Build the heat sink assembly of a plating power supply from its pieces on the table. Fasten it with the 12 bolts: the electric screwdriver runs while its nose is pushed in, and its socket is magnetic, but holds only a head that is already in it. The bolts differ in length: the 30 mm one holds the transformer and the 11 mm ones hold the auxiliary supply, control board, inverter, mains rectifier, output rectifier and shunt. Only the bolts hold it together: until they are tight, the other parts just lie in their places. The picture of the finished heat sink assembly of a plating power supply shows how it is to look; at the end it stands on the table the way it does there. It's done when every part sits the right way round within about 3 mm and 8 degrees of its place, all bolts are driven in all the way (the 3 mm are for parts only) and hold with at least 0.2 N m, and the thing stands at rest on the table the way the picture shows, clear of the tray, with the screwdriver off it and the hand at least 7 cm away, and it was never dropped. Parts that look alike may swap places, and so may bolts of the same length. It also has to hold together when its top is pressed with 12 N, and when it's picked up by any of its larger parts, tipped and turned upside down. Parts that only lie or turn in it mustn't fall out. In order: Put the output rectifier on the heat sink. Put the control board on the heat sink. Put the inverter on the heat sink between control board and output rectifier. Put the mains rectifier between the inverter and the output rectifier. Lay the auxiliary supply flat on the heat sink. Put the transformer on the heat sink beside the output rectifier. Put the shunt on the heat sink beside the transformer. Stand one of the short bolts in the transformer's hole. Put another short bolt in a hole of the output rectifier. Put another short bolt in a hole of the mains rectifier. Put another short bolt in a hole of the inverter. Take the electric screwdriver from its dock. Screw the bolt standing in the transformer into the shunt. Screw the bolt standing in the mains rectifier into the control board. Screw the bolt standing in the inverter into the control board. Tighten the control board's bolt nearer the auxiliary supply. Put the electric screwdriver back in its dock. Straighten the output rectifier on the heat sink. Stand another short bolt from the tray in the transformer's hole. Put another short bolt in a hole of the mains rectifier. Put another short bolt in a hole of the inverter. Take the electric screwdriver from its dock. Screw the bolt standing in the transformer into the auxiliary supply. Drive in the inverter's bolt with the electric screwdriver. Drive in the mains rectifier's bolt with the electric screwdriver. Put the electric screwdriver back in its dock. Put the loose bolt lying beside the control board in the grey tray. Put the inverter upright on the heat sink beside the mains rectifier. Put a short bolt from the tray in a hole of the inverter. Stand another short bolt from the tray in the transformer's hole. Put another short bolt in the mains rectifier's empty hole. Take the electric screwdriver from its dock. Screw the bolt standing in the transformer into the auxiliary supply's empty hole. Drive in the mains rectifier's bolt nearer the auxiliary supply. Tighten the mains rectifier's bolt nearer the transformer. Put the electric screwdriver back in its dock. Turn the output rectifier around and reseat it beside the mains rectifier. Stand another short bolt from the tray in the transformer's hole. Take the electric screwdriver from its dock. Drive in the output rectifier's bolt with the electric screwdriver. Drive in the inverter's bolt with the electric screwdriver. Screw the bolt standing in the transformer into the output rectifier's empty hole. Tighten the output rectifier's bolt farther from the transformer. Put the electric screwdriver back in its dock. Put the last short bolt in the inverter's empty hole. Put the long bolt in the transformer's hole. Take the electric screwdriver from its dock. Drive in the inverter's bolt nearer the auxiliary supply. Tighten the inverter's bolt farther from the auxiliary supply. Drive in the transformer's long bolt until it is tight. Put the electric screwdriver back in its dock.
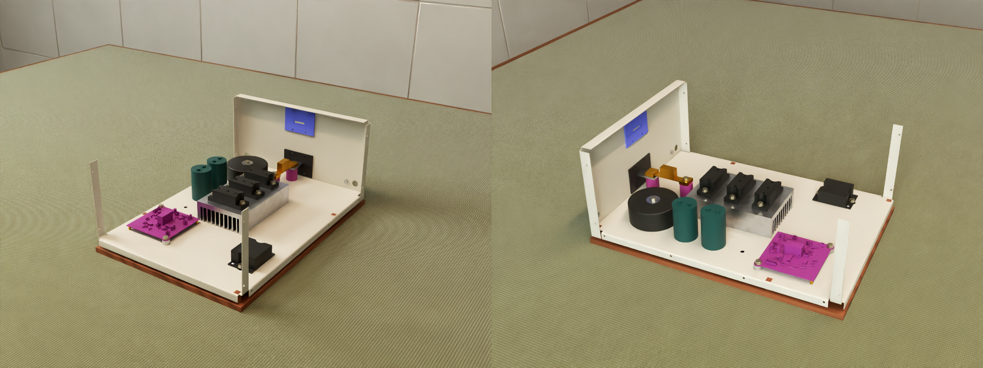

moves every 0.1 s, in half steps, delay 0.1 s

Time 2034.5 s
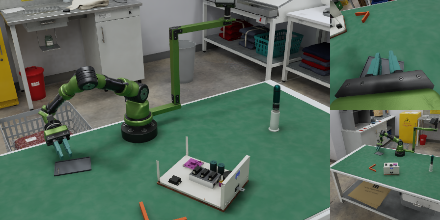C527 R394707563544548424414498449024e422630578

R460520502495536496500
R463522504495534496500
R472518502495526496500
hold
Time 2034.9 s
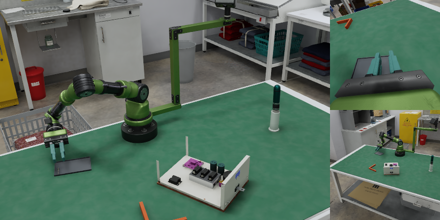C527 R385711563525544414404499472024e419636576

hold
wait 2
R500502500
R496512501500504500500
R491524502498508499500
